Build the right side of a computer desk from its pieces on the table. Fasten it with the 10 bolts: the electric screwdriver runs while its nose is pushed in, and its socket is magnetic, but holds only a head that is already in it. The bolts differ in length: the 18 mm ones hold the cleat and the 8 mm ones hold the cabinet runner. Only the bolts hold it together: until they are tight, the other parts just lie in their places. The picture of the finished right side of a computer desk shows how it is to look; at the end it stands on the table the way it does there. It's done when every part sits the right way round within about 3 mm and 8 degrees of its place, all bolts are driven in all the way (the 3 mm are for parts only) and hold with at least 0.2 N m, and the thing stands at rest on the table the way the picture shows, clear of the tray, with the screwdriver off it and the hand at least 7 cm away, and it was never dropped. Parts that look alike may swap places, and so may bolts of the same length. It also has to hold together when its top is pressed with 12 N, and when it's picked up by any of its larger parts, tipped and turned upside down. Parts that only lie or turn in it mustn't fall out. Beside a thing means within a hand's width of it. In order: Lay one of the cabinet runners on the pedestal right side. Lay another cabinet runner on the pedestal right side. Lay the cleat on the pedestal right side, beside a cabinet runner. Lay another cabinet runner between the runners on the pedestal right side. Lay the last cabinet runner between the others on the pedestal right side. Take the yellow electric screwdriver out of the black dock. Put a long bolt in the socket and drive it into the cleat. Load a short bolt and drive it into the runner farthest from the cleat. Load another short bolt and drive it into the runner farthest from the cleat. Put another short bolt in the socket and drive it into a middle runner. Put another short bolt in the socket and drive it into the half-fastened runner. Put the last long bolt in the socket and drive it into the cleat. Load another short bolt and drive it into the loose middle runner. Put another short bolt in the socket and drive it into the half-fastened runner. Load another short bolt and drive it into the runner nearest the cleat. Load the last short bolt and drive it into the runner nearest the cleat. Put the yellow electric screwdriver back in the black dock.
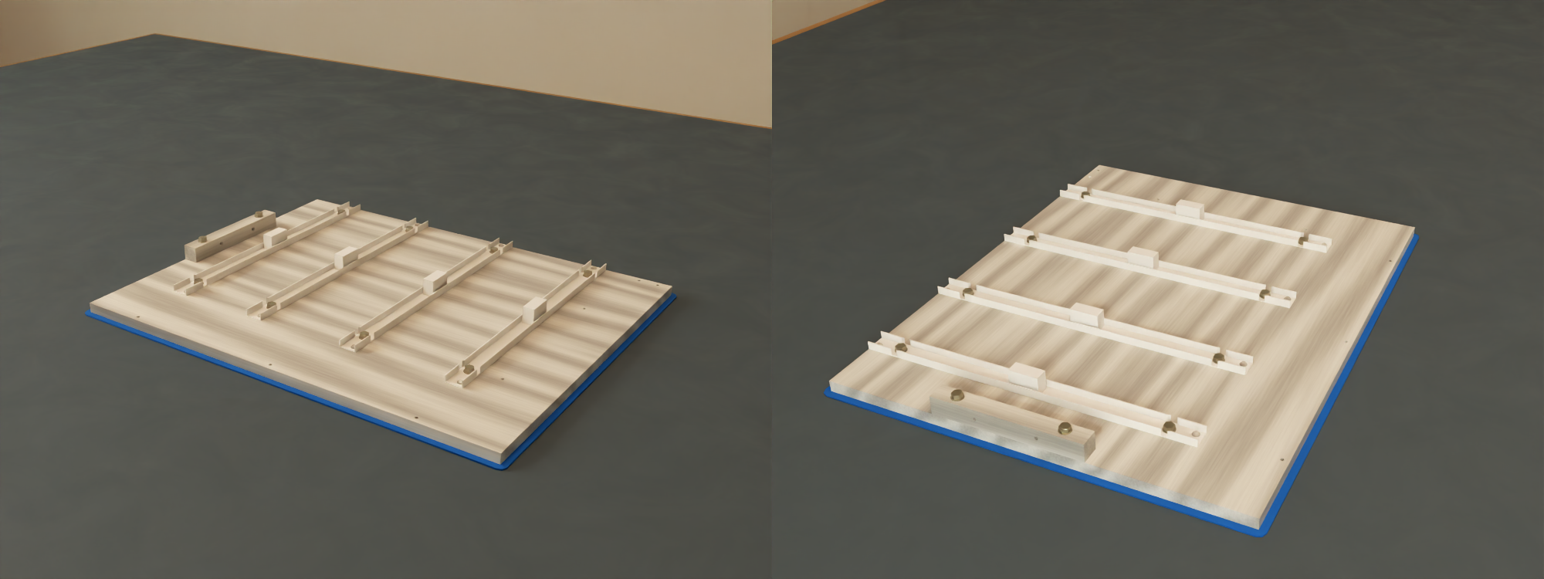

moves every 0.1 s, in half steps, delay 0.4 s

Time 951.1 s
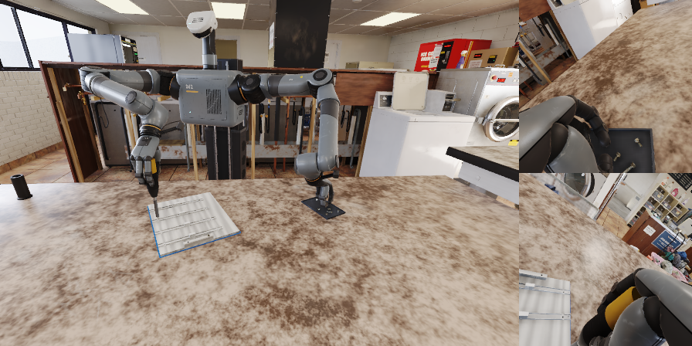C522 R415577429502600495492495400027t516527623i526570625m506570624r486542556e342507500 L568613455519597484451495413001t517466607i525441609m506456575r487460566e560505499

Ri500483495m499483493
Ri500483495m499483493
Ri500483495m499483493
Ri500483495m499483493
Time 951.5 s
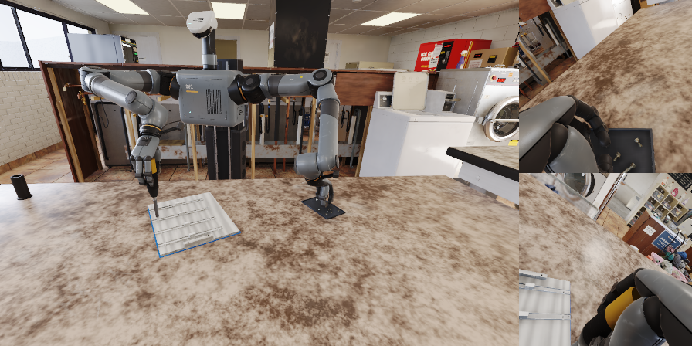C522 R415577429502600495492495400027t517527623i526570625m506570624r486542556e342507500 L568613455519597484451495413001t517466607i525441609m506456575r487460566e560505499

Ri500483495m499483493
Ri500483495m499483493
Ri500483495m499483493
Ri500483495m499483493
Ri500483495m499483493
Ri500483495m499483493
Ri500483495m499483493
Ri500483495m499483493
Ri500483495m499483493
Ri500483495m499483493
Ri500483495m499483493
Ri500483495m499483493
Ri500483495m499483493
Ri500483495m499483493
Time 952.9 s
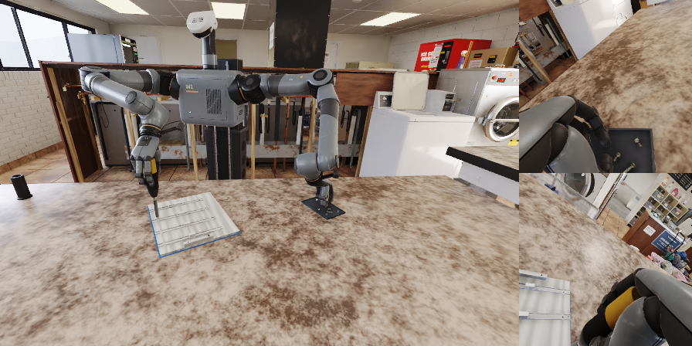C522 R415577429502600495492495400027t517527623i526570625m506570624r486542556e342507500 L568613455519597484451495413001t517466607i525441609m506456575r487460566e560505499

Ri500483495m499483493
Ri500483495m499483493
Ri500483495m499483493
Ri500483495m499483493
Rt505533487i500483495m499483493
Ri500483495m499483493
Ri500483495m499483493
Ri500483495m499484493
Ri500483495m499484493
